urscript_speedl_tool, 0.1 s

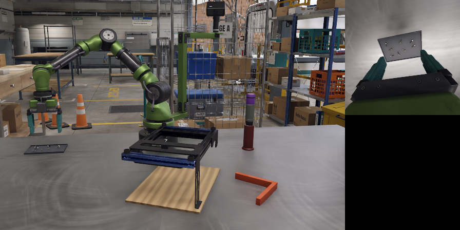R -498 347 1253, 0 100 0, 99 0 14, 93. Camera 431, 0 22 97, 100 0 0

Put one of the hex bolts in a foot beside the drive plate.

speedl(in_tool([0.002, -0.011, 0.007, 0.00, 0.00, 0.29]), a=5)
rq_move(101)
